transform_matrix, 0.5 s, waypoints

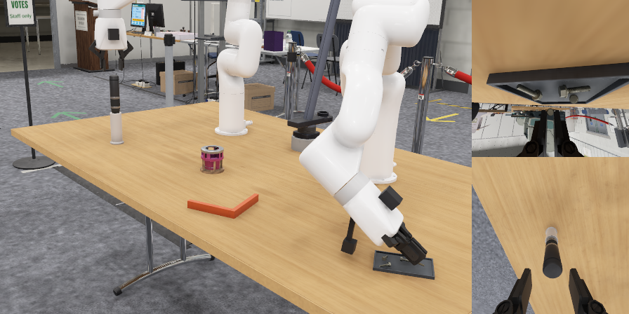R 486 -452 276, 0 1 -100, -96 28 0, 50. L 474 710 44, -30 72 -62, -92 -39 -1, 8. Camera 1348 1200 510, -62 -73 -29, -76 65 2
right matrix: -0.275 -0.961 0.005 0.486 -0.961 0.275 0.008 -0.452 -0.009 -0.002 -1.000 0.276; gripper: 0.050
left matrix: 0.249 -0.921 -0.300 0.474 -0.573 -0.390 0.721 0.710 -0.781 -0.007 -0.624 0.044; gripper: 0.008

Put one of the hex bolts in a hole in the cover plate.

right matrix: -0.276 -0.961 0.005 0.486 -0.961 0.276 0.008 -0.452 -0.009 -0.003 -1.000 0.276
left matrix: 0.270 -0.947 -0.176 0.452 -0.802 -0.322 0.502 0.527 -0.532 0.006 -0.847 0.081; gripper: 0.000
